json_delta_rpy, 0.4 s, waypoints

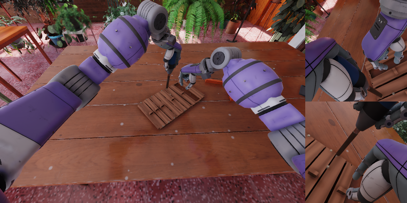R 646 -39 72, 2 2 -100, 62 79 3, 9, tips 15 30 124, 15 64 125, 7 44 74, -10 40 66. L 647 44 166, -3 4 -100, -83 56 5, 28, tips 16 -27 124, 20 -70 125, 4 -69 124, -12 -66 122. Base. Head 13 50. Camera 182 17 474, 63 14 -77, 22 -97 0

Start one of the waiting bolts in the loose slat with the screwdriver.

{"right": {"position": {"x": -43.9, "y": -43.4, "z": 27.6}, "rotation": {"roll": -0.1, "pitch": 0.3, "yaw": -1.8}, "thumb": {"thumb_x": 0.2, "thumb_y": 0.6, "thumb_z": 0.0}, "index": {"index_x": -0.2, "index_y": -0.7, "index_z": 0.0}, "middle": {"middle_x": 0.0, "middle_y": 0.0, "middle_z": -0.3}, "ring": {"ring_x": 0.0, "ring_y": 0.3, "ring_z": 0.1}}, "left": {"position": {"x": -12.3, "y": -31.5, "z": 9.1}, "grip": 0.13, "thumb": {"thumb_x": 1.7, "thumb_y": -28.7, "thumb_z": -10.1}, "index": {"index_x": -0.8, "index_y": 18.3, "index_z": -5.1}, "middle": {"middle_x": 0.7, "middle_y": 9.0, "middle_z": -3.1}, "ring": {"ring_x": 0.0, "ring_y": 0.1, "ring_z": 0.0}}, "base": {"forward": 0.1, "left": -0.2, "turn_left": 0.0}, "head": {"pan": -0.2, "tilt": 0.0}}
